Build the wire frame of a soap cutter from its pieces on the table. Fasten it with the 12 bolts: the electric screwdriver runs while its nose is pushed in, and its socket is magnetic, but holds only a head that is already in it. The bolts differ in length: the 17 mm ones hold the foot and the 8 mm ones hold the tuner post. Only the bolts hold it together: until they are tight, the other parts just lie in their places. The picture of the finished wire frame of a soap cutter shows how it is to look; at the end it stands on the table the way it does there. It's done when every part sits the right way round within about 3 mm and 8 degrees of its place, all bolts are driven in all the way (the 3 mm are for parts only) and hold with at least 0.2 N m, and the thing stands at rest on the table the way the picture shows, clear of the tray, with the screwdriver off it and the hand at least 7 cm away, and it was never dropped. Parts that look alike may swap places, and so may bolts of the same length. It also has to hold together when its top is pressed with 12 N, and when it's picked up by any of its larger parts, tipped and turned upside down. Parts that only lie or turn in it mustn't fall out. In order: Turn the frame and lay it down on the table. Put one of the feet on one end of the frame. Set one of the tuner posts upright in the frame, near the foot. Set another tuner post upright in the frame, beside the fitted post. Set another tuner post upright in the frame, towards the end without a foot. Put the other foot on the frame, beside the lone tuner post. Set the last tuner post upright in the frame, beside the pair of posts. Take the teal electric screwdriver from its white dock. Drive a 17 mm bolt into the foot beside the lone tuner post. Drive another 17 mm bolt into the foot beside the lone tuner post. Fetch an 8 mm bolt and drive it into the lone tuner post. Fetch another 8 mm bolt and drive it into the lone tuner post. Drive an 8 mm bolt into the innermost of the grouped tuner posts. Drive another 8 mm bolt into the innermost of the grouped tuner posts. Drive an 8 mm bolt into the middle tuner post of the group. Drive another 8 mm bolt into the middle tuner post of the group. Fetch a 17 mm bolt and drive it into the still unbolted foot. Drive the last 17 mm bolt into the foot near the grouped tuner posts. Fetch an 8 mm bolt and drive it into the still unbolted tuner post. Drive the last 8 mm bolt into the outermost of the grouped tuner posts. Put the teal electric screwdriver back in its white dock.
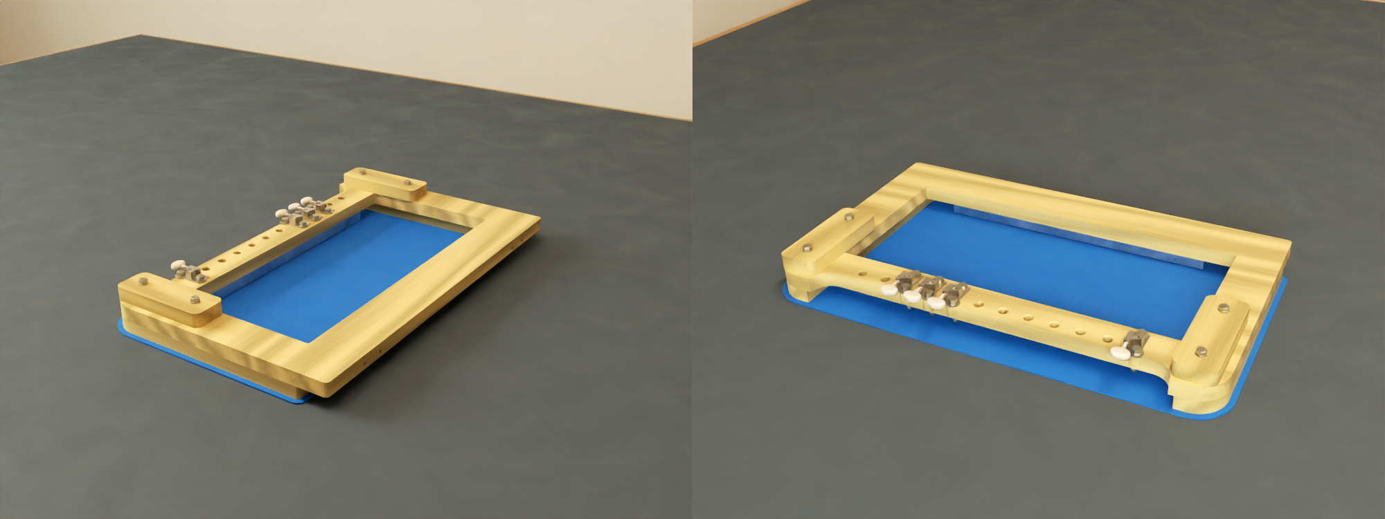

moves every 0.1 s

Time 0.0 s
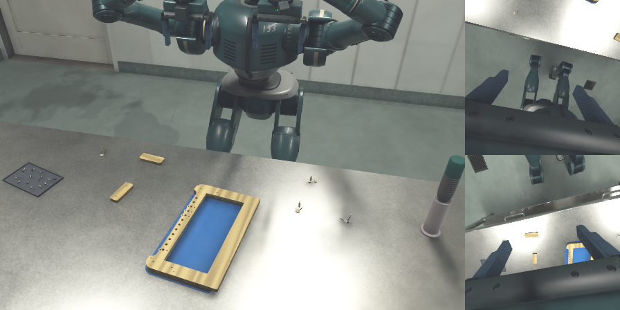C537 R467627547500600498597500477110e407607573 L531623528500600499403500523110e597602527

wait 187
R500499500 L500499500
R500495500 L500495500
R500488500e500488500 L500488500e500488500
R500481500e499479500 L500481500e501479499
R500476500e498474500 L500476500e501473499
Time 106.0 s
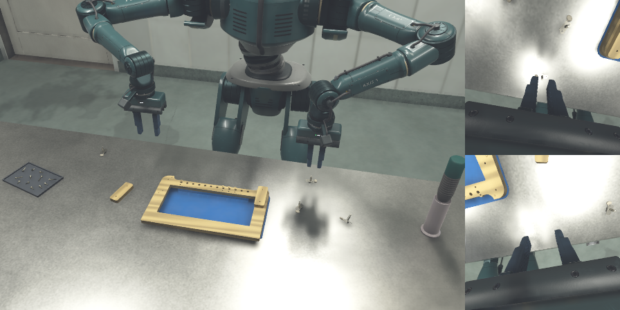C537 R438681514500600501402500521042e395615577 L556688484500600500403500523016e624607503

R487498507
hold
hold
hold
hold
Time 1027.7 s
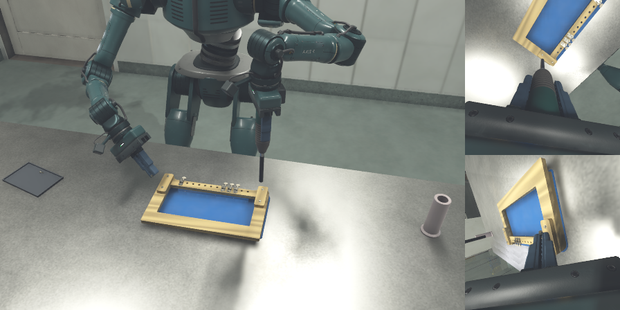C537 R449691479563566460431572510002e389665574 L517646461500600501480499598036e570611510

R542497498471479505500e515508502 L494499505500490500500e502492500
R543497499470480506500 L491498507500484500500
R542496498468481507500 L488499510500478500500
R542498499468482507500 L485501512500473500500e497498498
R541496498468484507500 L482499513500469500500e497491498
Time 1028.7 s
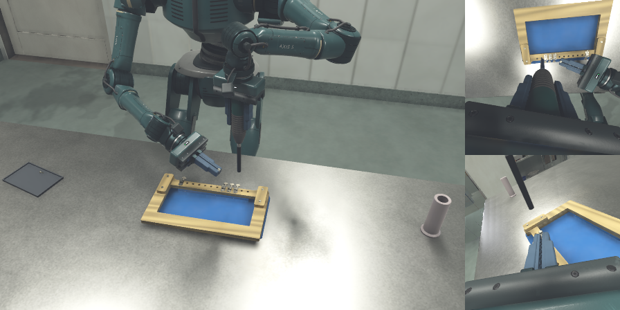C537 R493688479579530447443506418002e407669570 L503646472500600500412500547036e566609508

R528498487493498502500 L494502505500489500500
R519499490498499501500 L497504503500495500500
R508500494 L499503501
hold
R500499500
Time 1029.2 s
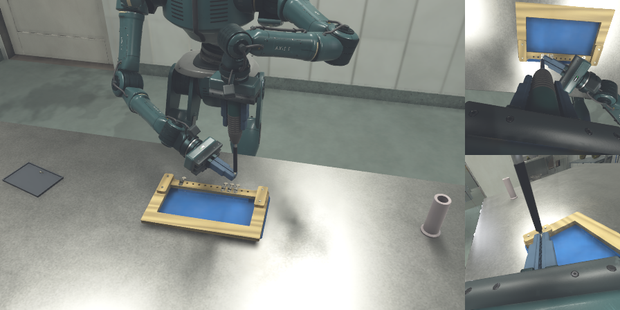C537 R502688474580528447445500417002e415667565 L502648473500600500407500537036e566610508

hold
hold
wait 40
L499499500
L499500500
L499501500
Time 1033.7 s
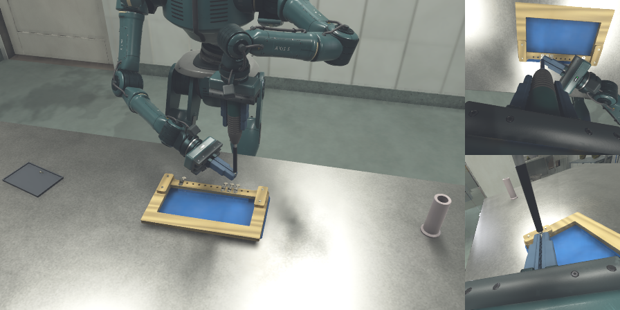C537 R502687474580528447445500417002e415667565 L502648473500600500407500537036e565610508

hold
L500500500
L500500500
L500501500
hold
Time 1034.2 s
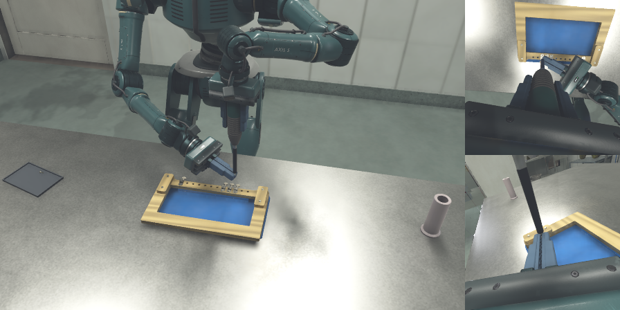C537 R502687474580528447445500417002e415667565 L501649473500600500407500537036e565610508

hold
L500500501
hold
hold
L500499500
hold
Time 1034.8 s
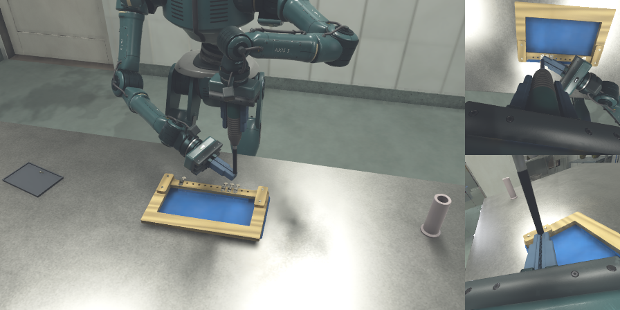C537 R502688474580529447445500417002e415667565 L501649473500600500407500537036e565611508

Le496514500
hold
L500500500
hold
hold
hold
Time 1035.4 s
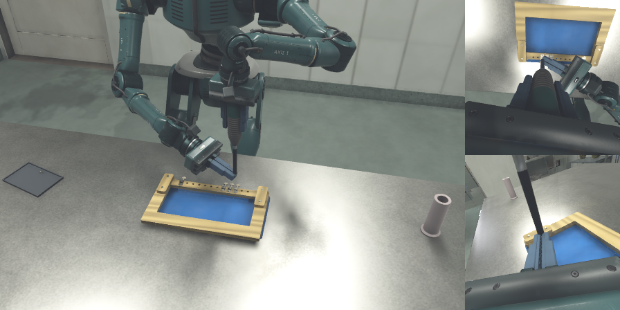C537 R502687474580529447445500417002e415668565 L501649473500600500407500537036e564614508

hold
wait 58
L500500500500504500500
L500499500500510500500
L500499500500515500500
L500500500500517500500
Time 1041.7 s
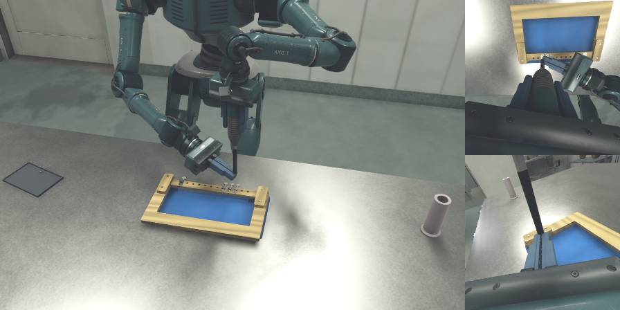C537 R502687474580528447445500417001e415668565 L501649473500600500413500549036e564614508

L500500500500518500500
L500499500500519500500
L500499501500519500500
L499500501500518500500
L499500500500518500500
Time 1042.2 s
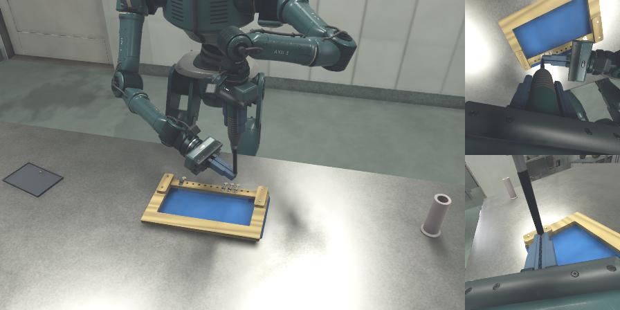C537 R502687474580529447445500417002e415668565 L501649473500600500435499576036e564614508

L500500500500518500500
L500499500500518500500
L500499500500518500500
L500500500500519500500
L500500500500518500500
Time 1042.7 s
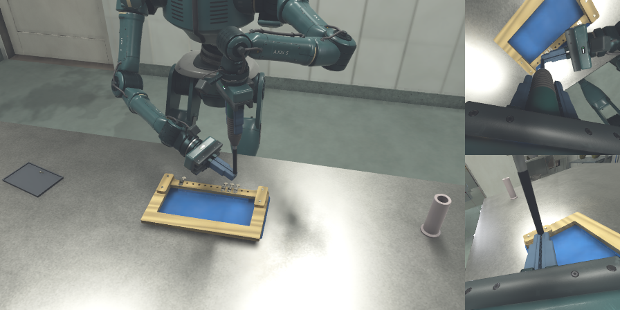C537 R502687474580529447445500417002e415668565 L501649473500600501465499594036e564613508

L500500501499515500500
L500499501499511500500
L500499500500506500500
hold
hold
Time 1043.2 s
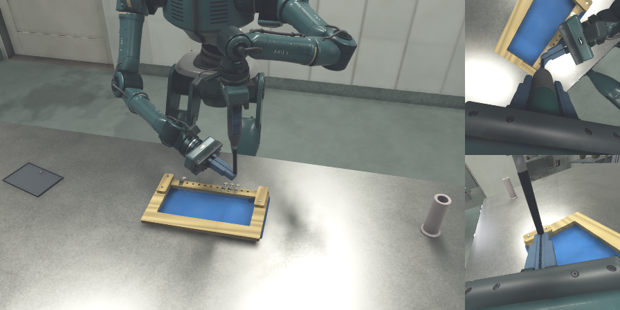C537 R502687474580528447445500417001e415668565 L501649473500600501481499598036e565613508

hold
Le495517501
hold
hold
hold
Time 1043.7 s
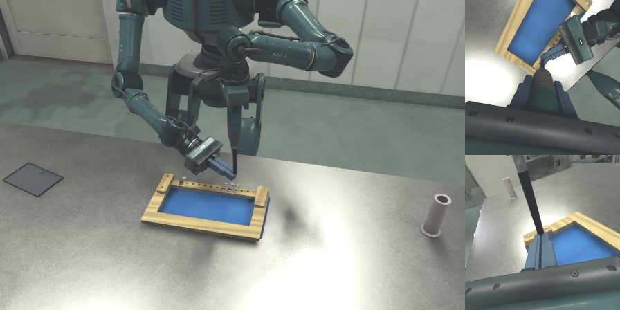C537 R502687474580528447445500417001e415668565 L501649473500600501481499598036e563618508

hold
hold
hold
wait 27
R500500500499500500514
R500500501499500500508
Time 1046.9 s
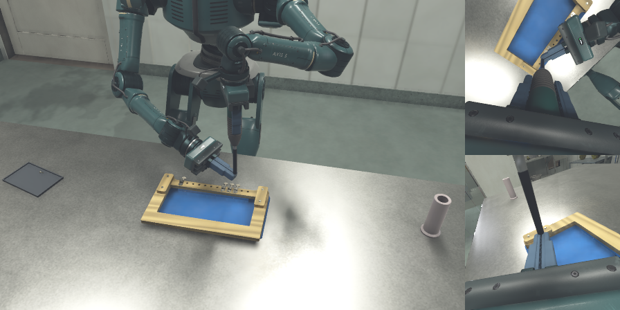C537 R502687474580528447445500417005e415668565 L501649473500600501481499598036e563617508

R500500501
hold
hold
L500497500e502495500
R498500501500500500536
R495501503 L500497500
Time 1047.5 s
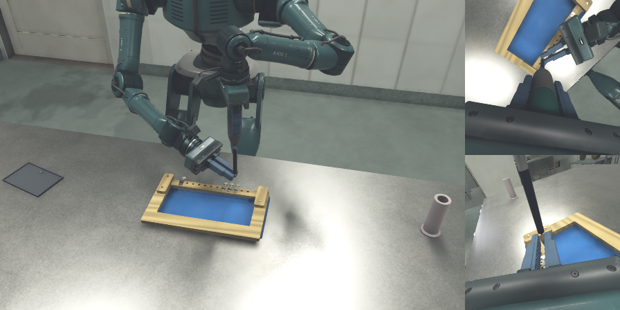C537 R502687475580528447445499417010e414668565 L501649473500600501481499598036e563616508

R491501506
R487500509
R486499510 L499501501
R488499508 L500507501e503498501
R493500505 L500514500e506497502
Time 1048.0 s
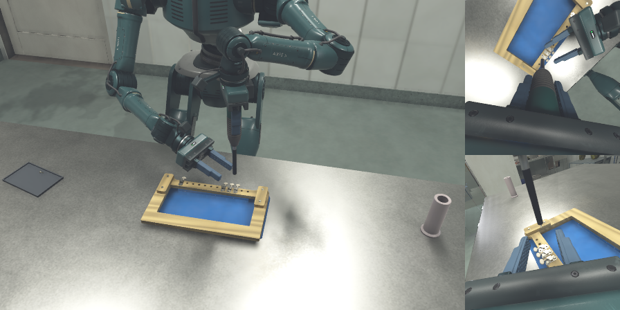C537 R495687479580528447445499417044e408669569 L501650473500600501481499598036e564616508

L501520499
L501523500e504505503
L501520500
R500499500 L500514500
L500508500
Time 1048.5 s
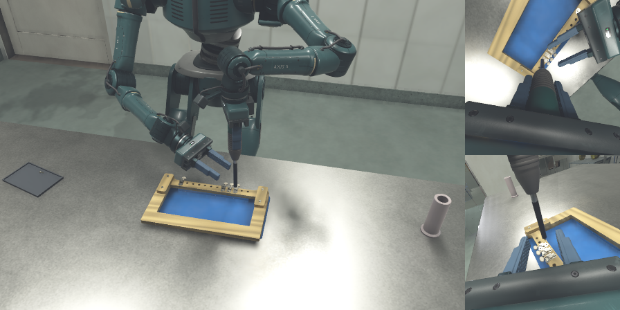C537 R495688479580528447445499417044e408669570 L501661473500600501481499598036e566618509

L499503500
L500502500
L500501500
hold
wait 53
L499499501
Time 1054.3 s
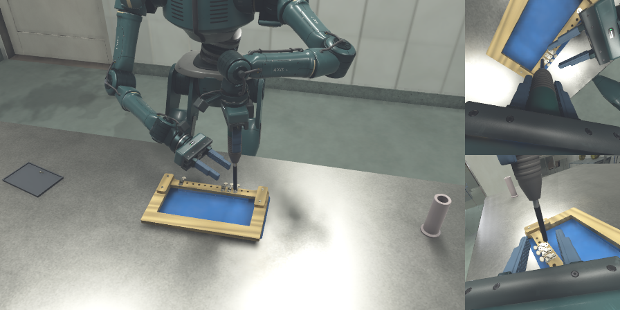C537 R495688479580528447445499417044e408669570 L501663473500600501481499598036e565619509

L499500501
L499501501
L500502501
hold
L500501500
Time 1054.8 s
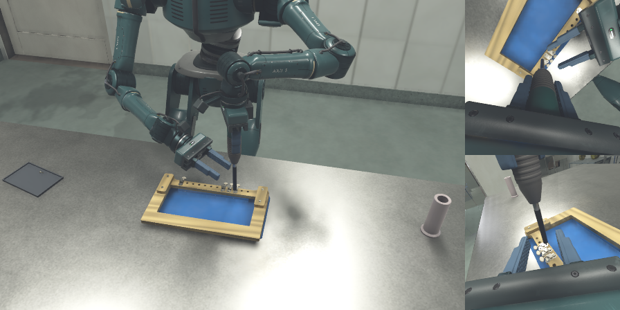C537 R495688479580528447445499417044e408669570 L501664473500600501481499598036e565620509

hold
L500501500
hold
L500500500
L500500500
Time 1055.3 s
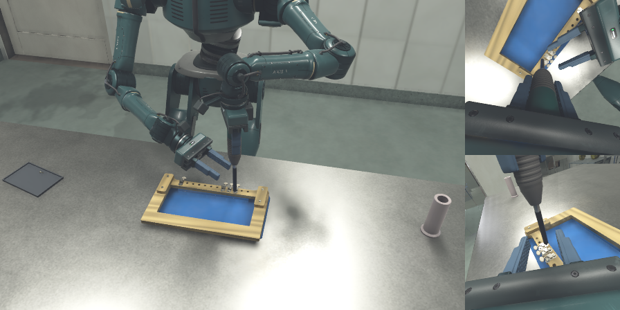C537 R495687479580528447445499417044e408669570 L501665473500600501481499598036e565620510

L500501500
L500501500
L500501500
hold
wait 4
L500501500e496519503
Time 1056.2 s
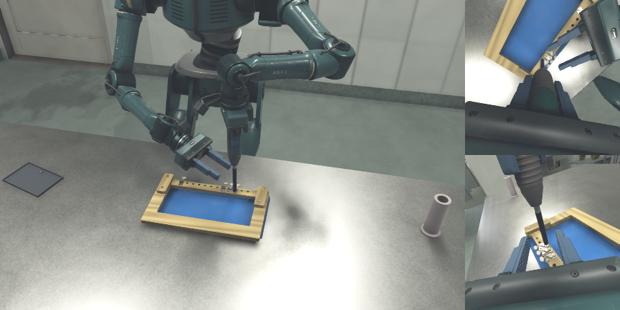C537 R495687479580528447445499417044e408669570 L501665473500600501481499598036e565620510

hold
hold
hold
hold
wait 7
L500503500
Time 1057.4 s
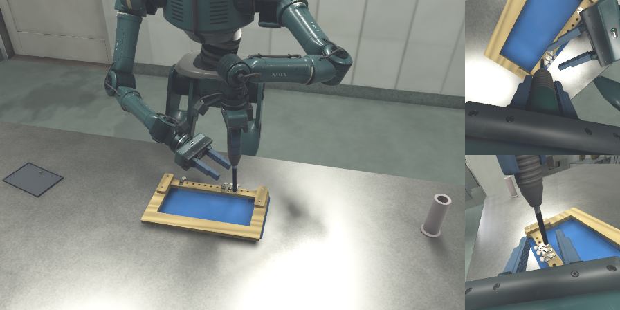C537 R495687479580528447445499417044e408670570 L501665473500600501481499598036e564625510

L500504500
hold
L500504500
hold
L500504500
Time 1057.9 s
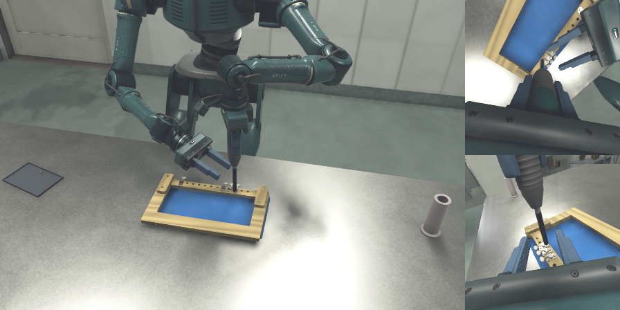C537 R495687479580528447445499417044e408670570 L501666473500600501481499598036e564625510

hold
hold
hold
hold
L500504500e498508503
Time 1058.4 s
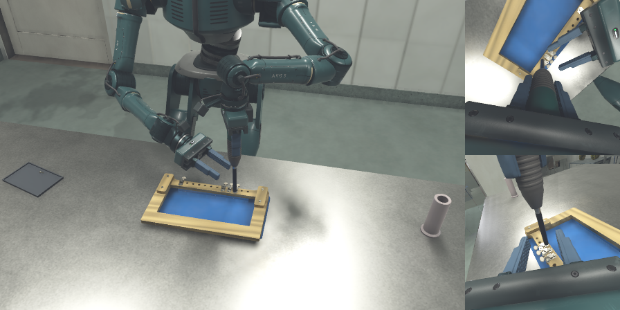C537 R495687479580528447445499417044e408670570 L501666473500600501481499598036e564625510

hold
L500504500
L500505500
R500500500501500500462
R499501499502500502500
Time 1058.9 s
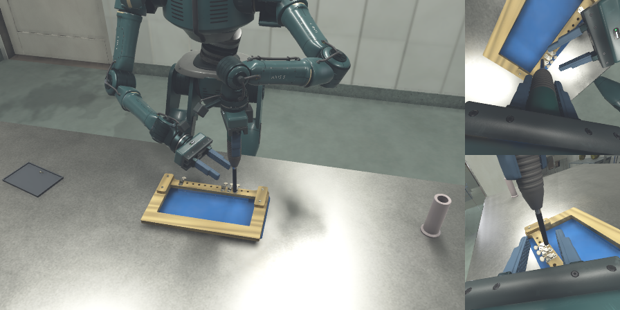C537 R495687479580528447445500417044e408669570 L501666473500600501481499598036e563627511

R498503499503500505500
R497505499506500508500 L500504500
R495507499508500511500 L500505500
R493508499509500513500
R493508499510500514500
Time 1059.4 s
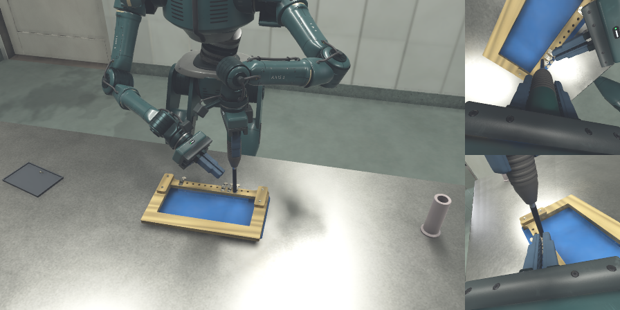C537 R493690479574547451445500417003e407667566 L501667473500600501481499598036e563627511

R493508498510500515500
R492509499509500515500 L500505500
R492511499509500513500
R494514499507500510500
R498516500504500506500
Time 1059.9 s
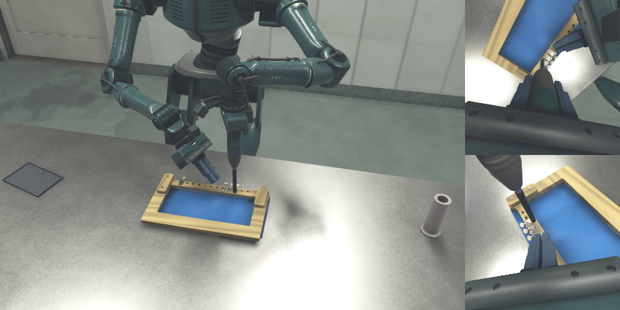C537 R489695478560569460445500417003e409662558 L501667473500600501481499598036e563627511

R499515500
R500511500
R500507500 L500505500
hold
hold
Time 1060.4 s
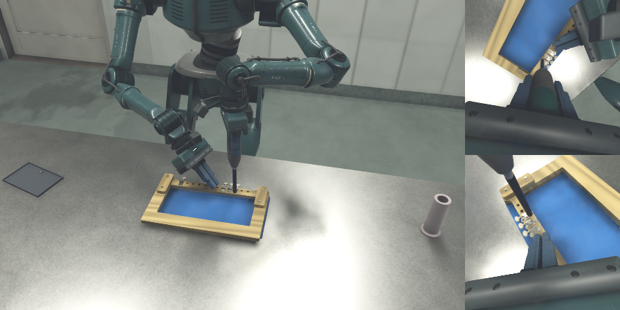C537 R489700478558571461445499417003e409663558 L501667473500600501481500598036e563627511

hold
hold
hold
hold
hold
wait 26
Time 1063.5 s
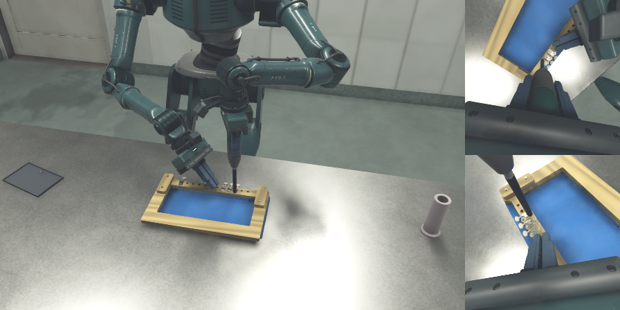C537 R489700478558571461445499417003e409663559 L501667473500600501481499598036e563627511

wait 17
L500504500
L500500500
L501495500
L501492500e503493498
R499502501 L500487500e503487496
R494498504 L500476500e502478494
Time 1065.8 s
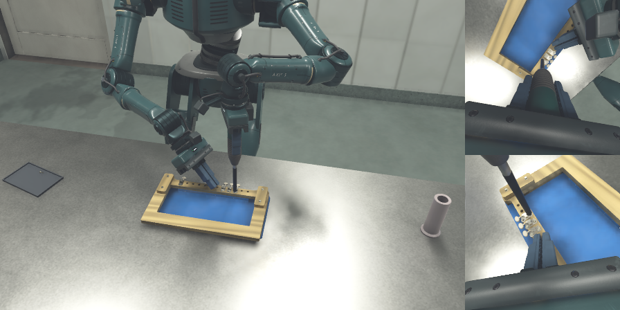C537 R489700478558572461445500417003e409663559 L501664473500600501481499598036e564625510

R487492509 L500469502e504470494
R476483514501501500500 L500463507e506466495
R468478518503503499508 L501463511e507467497
R460481517507506499500 L501472510e506473499
R456487515511510499500 L501484507e505481501
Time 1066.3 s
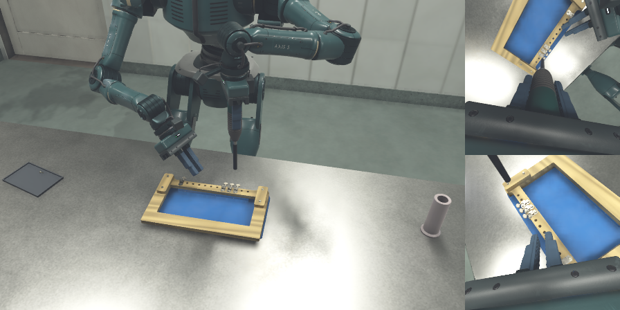C537 R475692485556573462440504420011e396664565 L501647477500600501481499598036e567609508

R452494512516515499500e476494514 L500493503
R448500510519518499500
R447503508519520500500
R447501507518521500500
R447502508518522501500
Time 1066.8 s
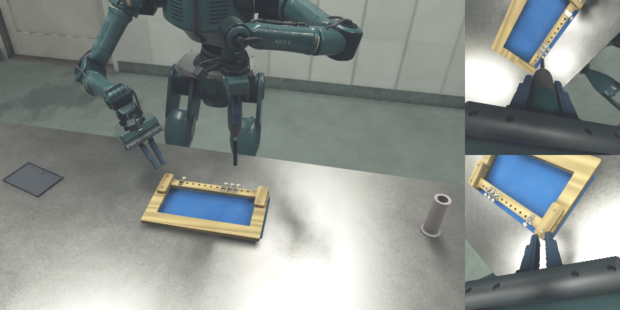C537 R450691489547583469420524445011e384660571 L501646478500600501481499598036e568607508

R447502508518523501500
R446502507517523502500
R446501508515523503500
R446501509514524503500e487493508
R448501509514524503500
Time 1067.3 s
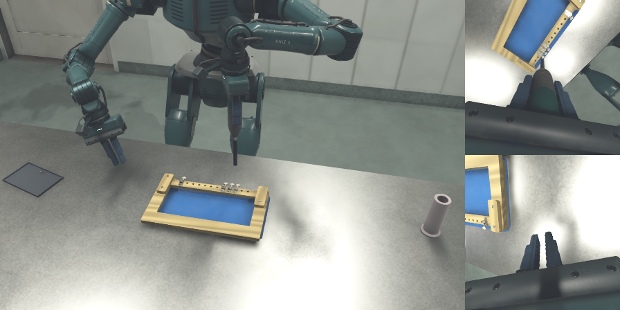C537 R418692493531593480405532498011e375655575 L501646478500600501481499598036e568607508

R447502508514524504500
R446501508512525505500
R446500507511525505500
R446500507511526506500
R447501508510525506500
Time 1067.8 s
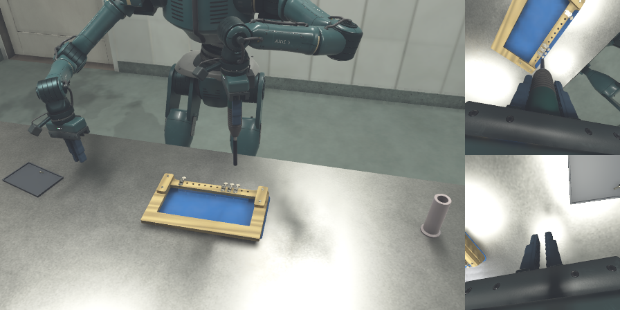C537 R388693497516598491414519548011e368650577 L501646478500600501481499598036e568607508

R447501509509525507500
R449500508507524507500e495493499
R455504507506522507500
R466516506505517505500
R477524504503511504500
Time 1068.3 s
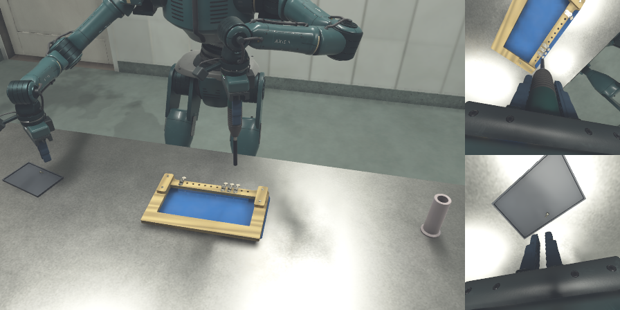C537 R362696500503600500441502581011e366646577 L501646478500600501481499598036e568607508

R490524502501505502500
R497517500
R500508500500500501500
R500502500
hold
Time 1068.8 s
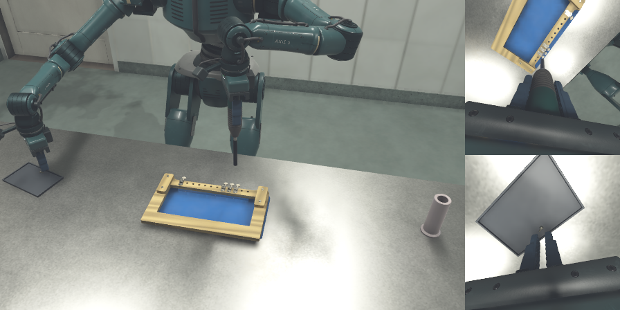C537 R360703501501600501444500583011e367648577 L501646478500600501481499598036e568607508

hold
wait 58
R498500499
R495501497500498500500
R493502495500497500500
R492503494500496500500
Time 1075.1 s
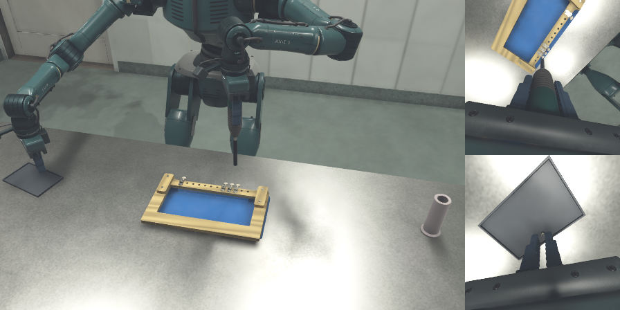C537 R357704499501600501442500581011e367647575 L501646478500600501481499598036e568607508

R493504495500497500500
R497504497
R499505499
R500505500
hold
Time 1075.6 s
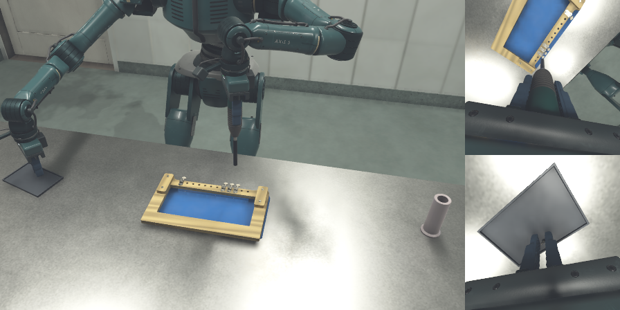C537 R356706498501600501440500580011e368647573 L501646478500600501481499598036e568607508

R500501501
R500501500500500500496
R500500500
hold
hold
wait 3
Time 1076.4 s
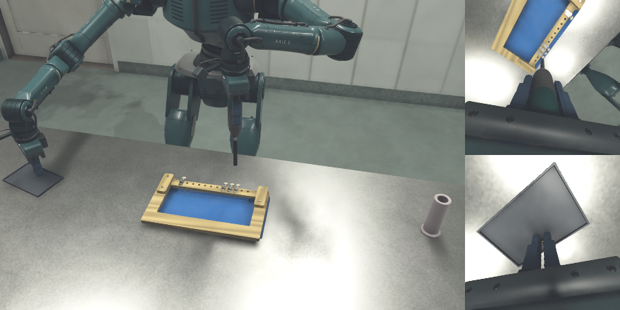C537 R356706498501600501440500580006e368647573 L501646478500600501481499598036e568607508

R498499499
R496499497
R495499495
R495499494
R496500495
